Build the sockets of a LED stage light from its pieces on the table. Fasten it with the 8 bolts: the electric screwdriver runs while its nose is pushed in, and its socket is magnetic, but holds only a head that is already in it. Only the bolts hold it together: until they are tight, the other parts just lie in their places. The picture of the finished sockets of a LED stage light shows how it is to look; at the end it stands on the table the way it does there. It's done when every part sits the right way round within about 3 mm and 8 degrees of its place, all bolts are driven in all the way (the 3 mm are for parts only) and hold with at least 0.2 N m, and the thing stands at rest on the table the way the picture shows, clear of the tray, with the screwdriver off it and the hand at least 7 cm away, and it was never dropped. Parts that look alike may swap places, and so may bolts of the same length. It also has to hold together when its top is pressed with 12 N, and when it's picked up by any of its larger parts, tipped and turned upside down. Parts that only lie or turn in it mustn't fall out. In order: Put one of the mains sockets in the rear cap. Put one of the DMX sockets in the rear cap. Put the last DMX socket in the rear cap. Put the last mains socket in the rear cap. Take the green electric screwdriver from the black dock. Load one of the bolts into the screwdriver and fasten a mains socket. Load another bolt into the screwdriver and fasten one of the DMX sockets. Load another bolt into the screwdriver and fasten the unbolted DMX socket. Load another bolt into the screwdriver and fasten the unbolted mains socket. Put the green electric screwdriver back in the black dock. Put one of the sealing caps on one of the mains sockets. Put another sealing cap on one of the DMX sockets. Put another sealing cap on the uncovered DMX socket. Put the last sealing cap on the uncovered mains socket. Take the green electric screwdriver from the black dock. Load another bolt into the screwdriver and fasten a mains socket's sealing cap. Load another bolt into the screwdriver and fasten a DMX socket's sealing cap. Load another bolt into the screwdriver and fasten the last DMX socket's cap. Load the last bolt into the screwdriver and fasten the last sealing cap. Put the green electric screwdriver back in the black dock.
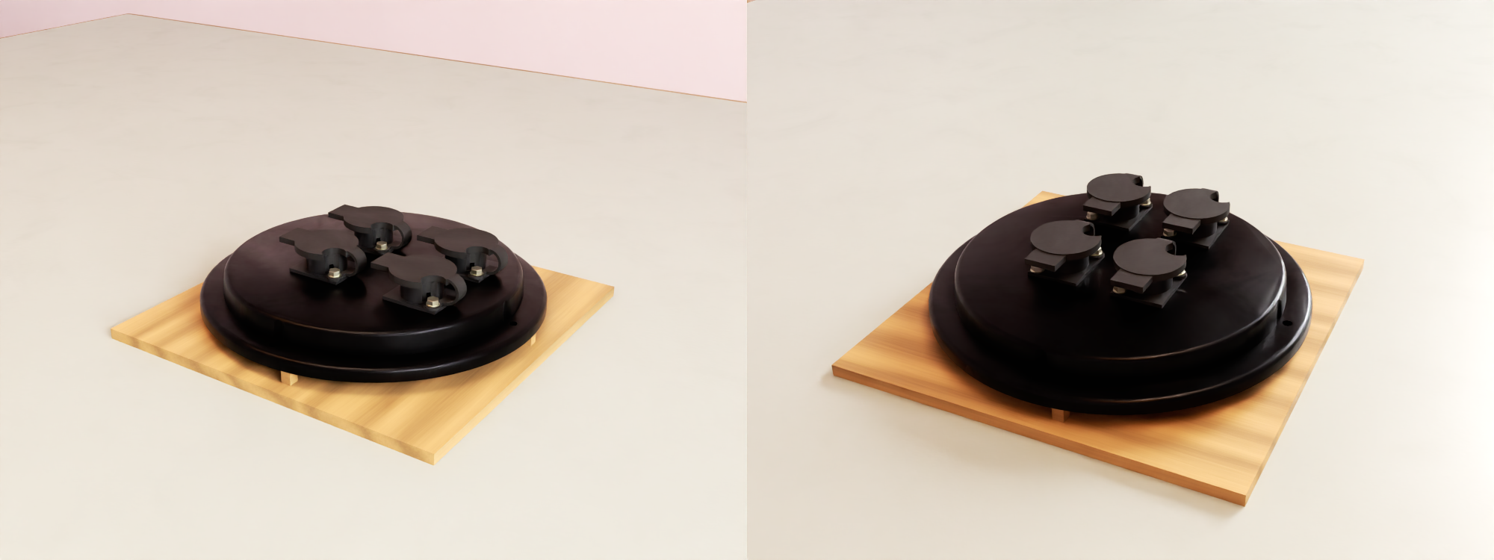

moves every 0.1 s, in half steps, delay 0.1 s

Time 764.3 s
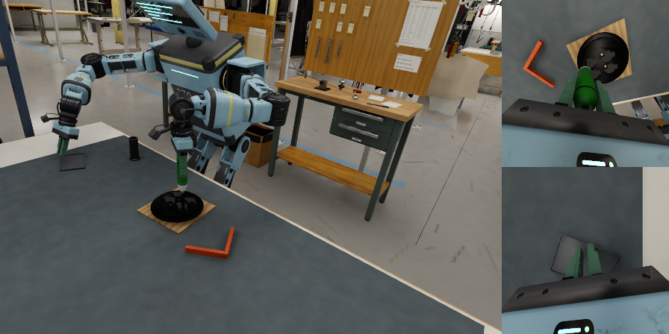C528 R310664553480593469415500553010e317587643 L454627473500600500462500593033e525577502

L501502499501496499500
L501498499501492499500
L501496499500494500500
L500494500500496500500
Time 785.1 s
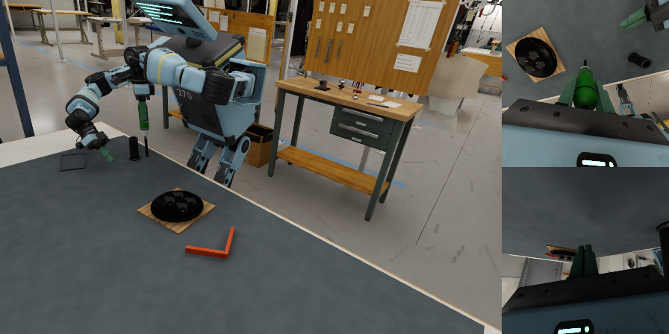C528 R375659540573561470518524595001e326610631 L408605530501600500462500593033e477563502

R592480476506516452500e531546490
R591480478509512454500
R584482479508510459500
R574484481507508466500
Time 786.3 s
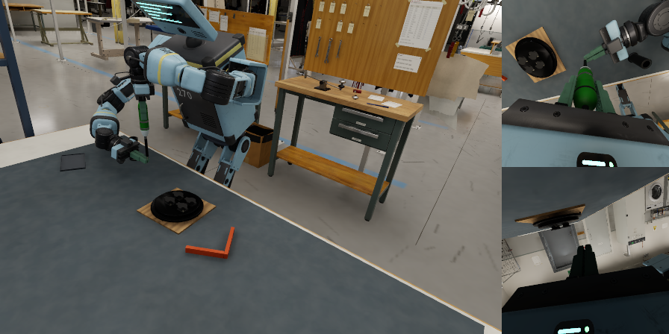C528 R408651531590521462538500592001e339625625 L408605530501600500462500593033e477563502

R500500500
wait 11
R500498500
R500496500
R500494500
R501494499
R501494499
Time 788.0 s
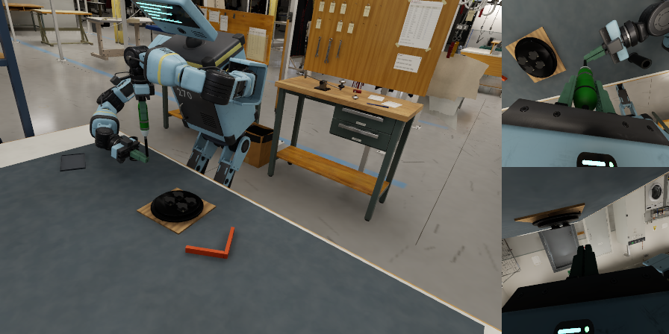C528 R409650531590521462538500592001e339625625 L408605530501600500462500593033e477563502

R503492500
R503492500
R500500500
L500500500
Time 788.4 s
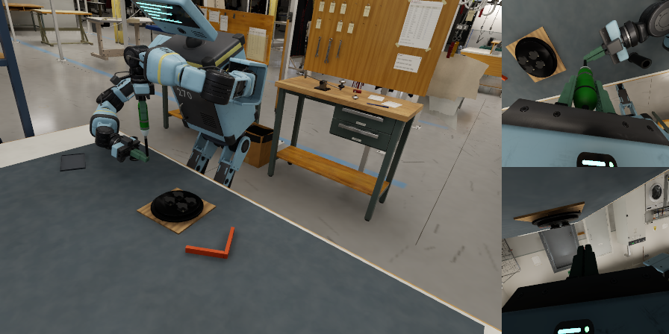C528 R409649531590521462539500592001e339624625 L408605530502600500462500593033e477563502

hold
hold
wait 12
L500498500500502500500
L499498499500516500500
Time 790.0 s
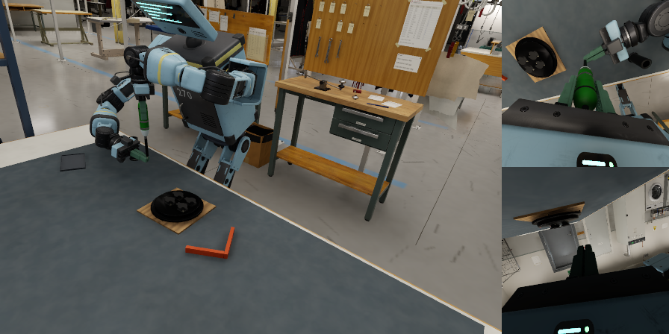C528 R409649531590521462538500592001e339625625 L408605530501600500462500593033e478563502

R499498499 L496500499500532500500
L499500499499540501500
L501498501499542501500
L504498504499542501500
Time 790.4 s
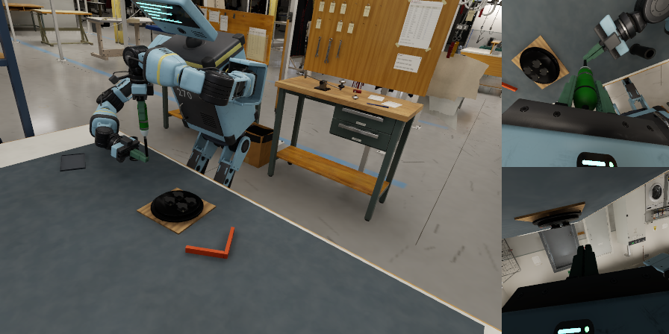C528 R408649530590521462539500592001e339625625 L407605530501600500486500599033e477564502

L505500507499542499500
R500498500 L502500507500542500500
L499500507501542499500
L497498506501542499500e496498502
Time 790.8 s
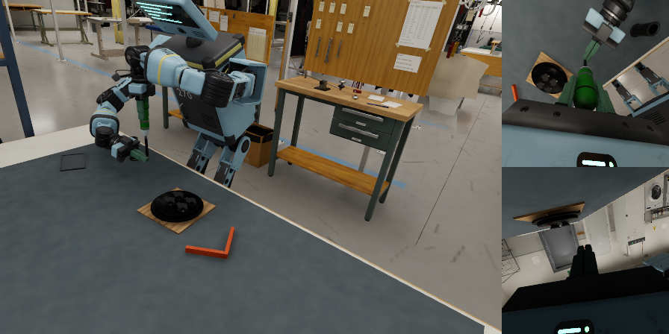C528 R409649530590521463538500592001e339624625 L408605531501600499518501598033e476565502

L497498503501542499500
L499498499503542500500
L500500497503542500500
L501498499501542501500
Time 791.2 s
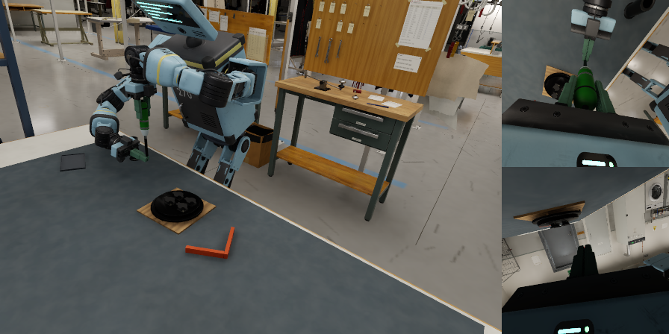C528 R409649530590521462538500592001e339624625 L407605531501600499549500587033e476566502

R501498501 L504498501500538500500
L503498503500524500500
L501498501500510500500
hold
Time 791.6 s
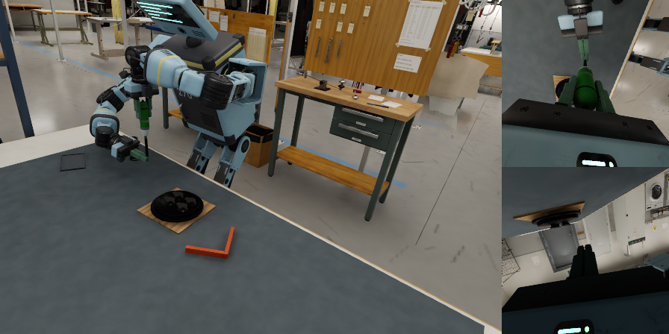C528 R409649531590521462539500592001e339624625 L408605531501600499568500573033e476567502

hold
hold
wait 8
L501498501500496500500
R500498500 L500498500500474500500
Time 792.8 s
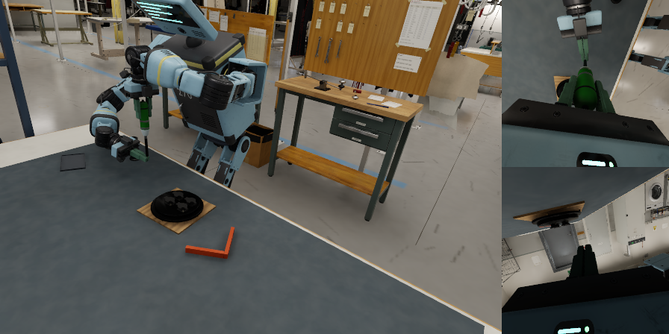C528 R409649530590521462538500592001e339624625 L408605531501600499568500573033e476567502

L499500499501452499500e500490500
R499496501 L497500497501442499500
L499498499500442500500
R499494499 L500496497500442500500
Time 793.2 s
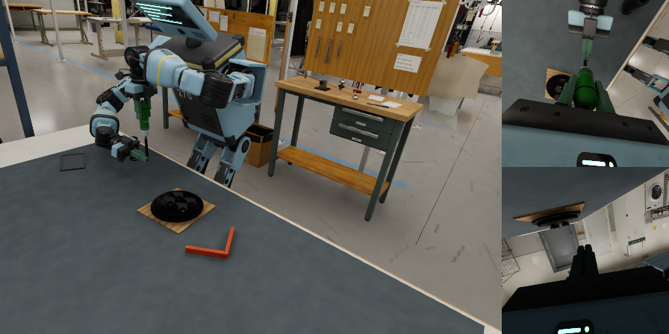C528 R409649531590521462539500592001e338625625 L407605531501600500538500593033e476565502

L500502497500440500500
L500502497499440499500
L499500499499442499500e501490501
R501498501 L500500500500442500500
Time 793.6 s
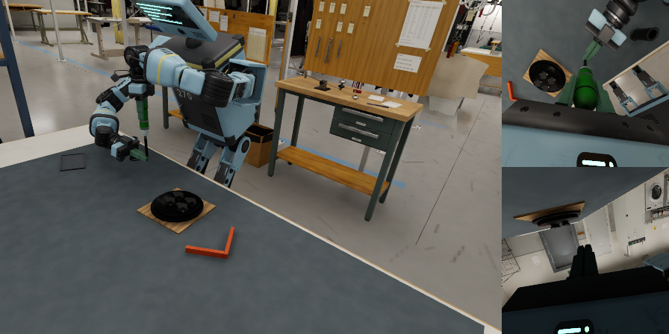C528 R409649530590521462538500592001e338624625 L407605531501600500493500600033e477564502

L501500499500446500500
L501502499500466500500
hold
hold
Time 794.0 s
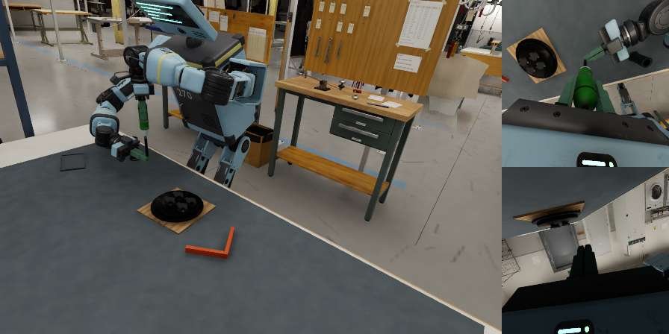C528 R409649531590521462538500592001e339624625 L407605530502600500462500593033e477563502

hold
R500498500
hold
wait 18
R500500500500500500515
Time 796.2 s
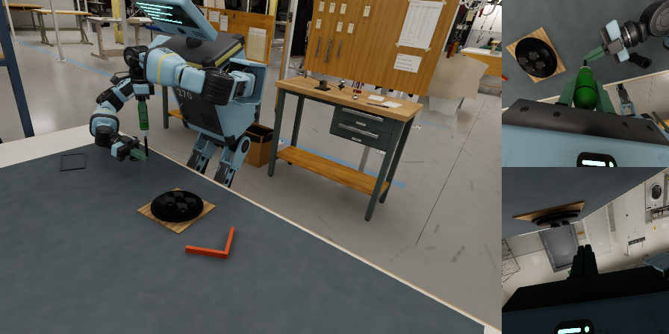C528 R409648531590521462538500592001e339624625 L407605530502600500462500593033e477563502

hold
hold
hold
R499500501
R493500505
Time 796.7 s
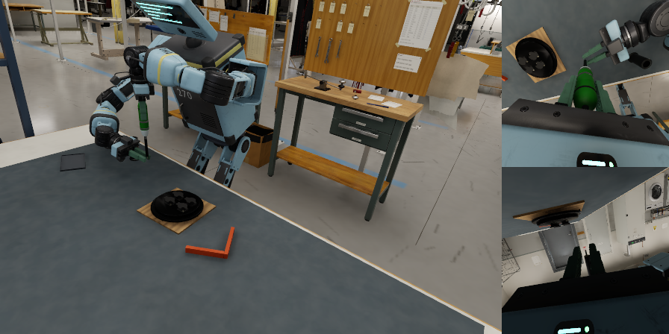C528 R409648531590521462538500592016e338624625 L407605530502600500462500593033e477563502

R481496509
R468492514499500501500 L500496500
R454488523495498509500 L505494494
R441482532489496517500 L515492481
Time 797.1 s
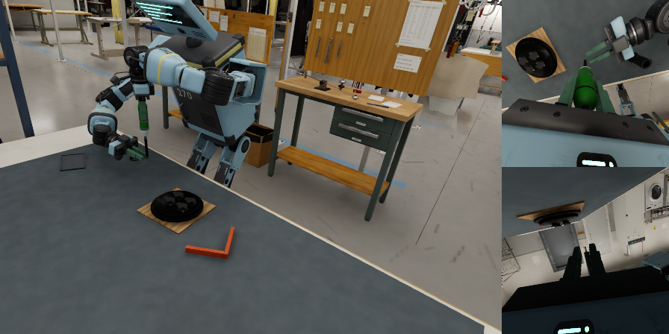C528 R403647533590522462538501592016e335622629 L408605530501600500462500593033e478563502

R432476541484492529500 L528492469503500500500
R430472550478486542500e448436542 L545494457e553500489
R427466553473480551500 L557498444503500500500
R429460554471476555500 L566504433
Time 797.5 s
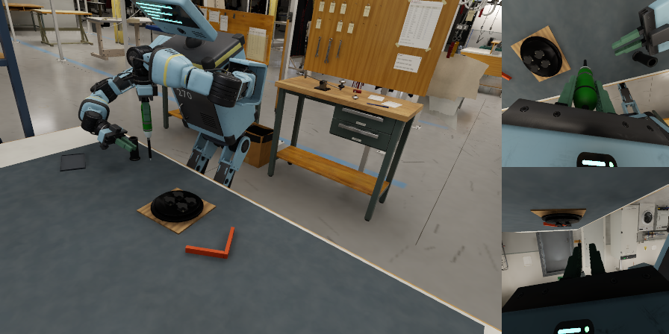C528 R388642543585540465528524593016e324610639 L415604522501600502462499593033e489564499

R432458554471470558500 L569510430503500497500
R432456554474466558500 L569512433504500498500
R429456554476462556500e477430531 L568514435504500498500e577510502
R425458553478458556500 L569514433
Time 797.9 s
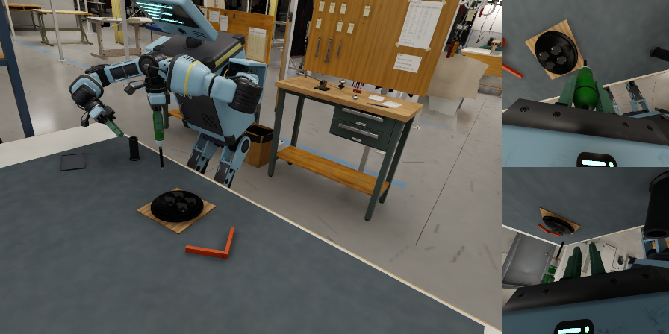C528 R373632555569567471491548587016e317595647 L430607507502600505462496593033e506568499

R423458554483454555500 L568512429501500499500
R425458559487452553500 L567514426504500498500
R425454559491448551500 L566512430
R426456557495446550500 L565512438503500500500
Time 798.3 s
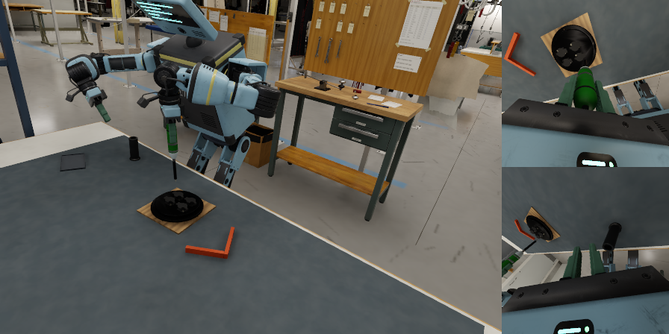C528 R356623567545587481443545569016e315584654 L445610491503600507462494592033e520571501

R429454557499444548500 L559516448
R432450554504444547500e496456513 L545524460501498499500e532504510
R436454550506448541500 L531526472
R443462548507454534500 L519526482
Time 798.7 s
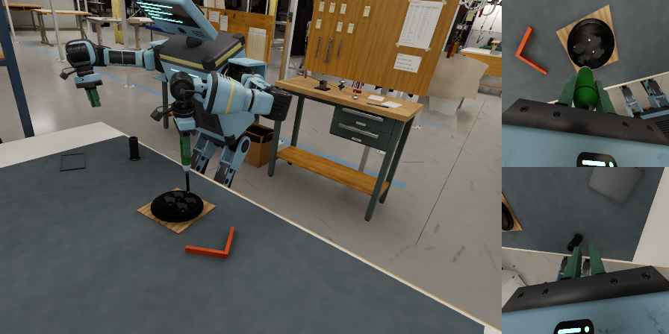C528 R340612579516598493409518537016e315575657 L457615481503600509462493592033e527573503

R455470537507466525500 L509522490
R471482523506478517500 L504516496
R485492511506486508500 L501510499
hold
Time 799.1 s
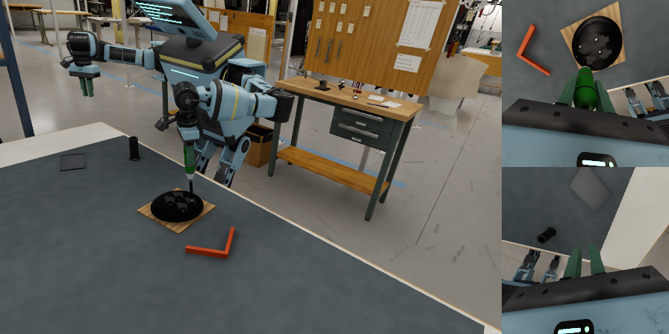C528 R332607586501600499401501515016e315573659 L459620479503600509462493592033e528574503

L500498500
R501500501
hold
hold
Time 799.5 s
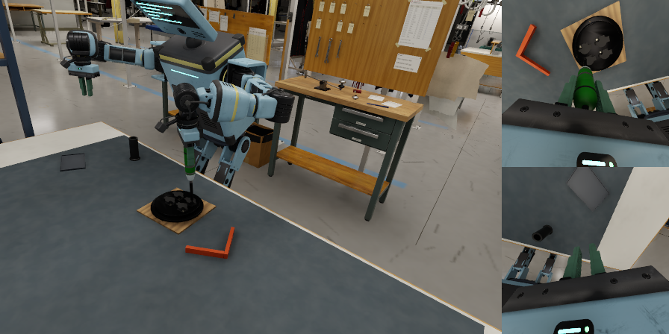C528 R331606587500600500401500514016e315572659 L459620478503600509462493592033e528574503

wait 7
L500500500
L500502500
L500502500
L500502500
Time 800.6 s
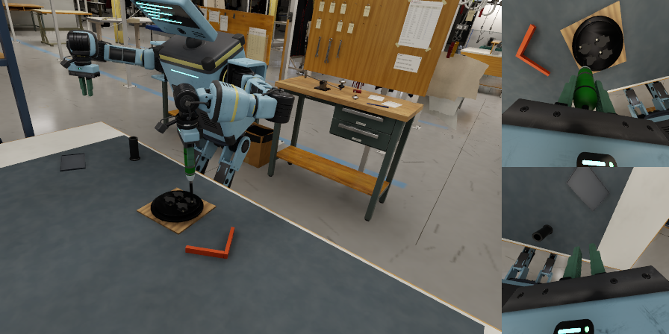C528 R332606587500600500401500514016e315572659 L459621478503600509462493592033e528575503

L499504499
L499504499
L499504499
L500502500
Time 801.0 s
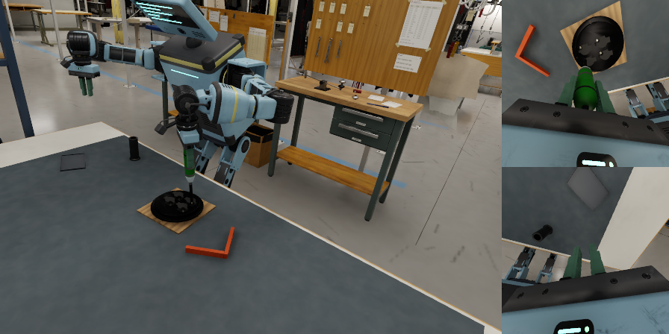C528 R332606587500600500401500514016e315572659 L459622478503600509462493592033e528575503

L499502501
L499504501
L500504500
L500504500
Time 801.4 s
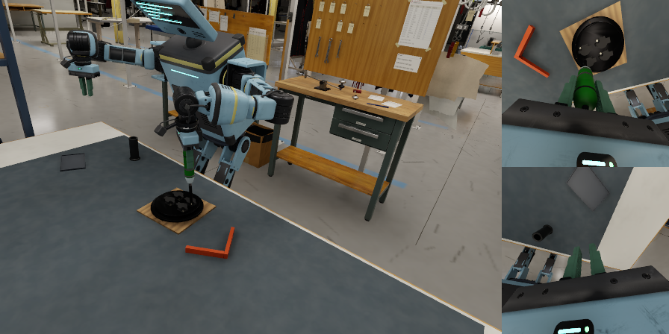C528 R332606587500600500401500514016e315572659 L459623478503600509462493592033e528575503

L500502500
L500498500
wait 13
L497498500
L496498499
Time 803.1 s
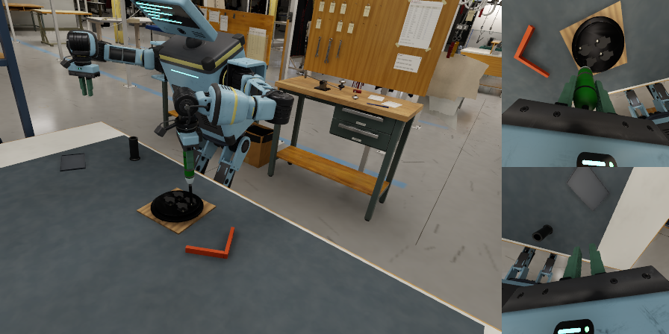C528 R332606587500600500401500514016e315572659 L458623478503600509462493592033e528575503

hold
hold
L504498501
L509500502
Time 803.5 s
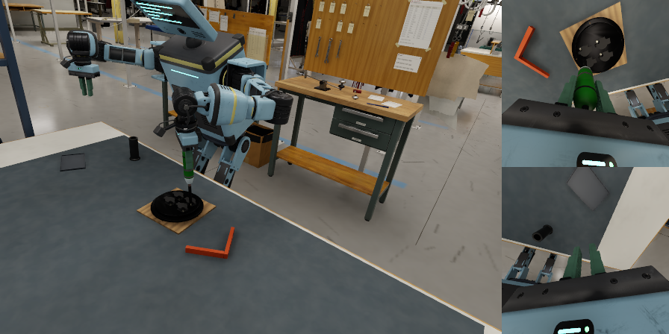C528 R331606587500600500401500514016e315572659 L458623478503600509462493592033e528575503

hold
L501498501
hold
hold
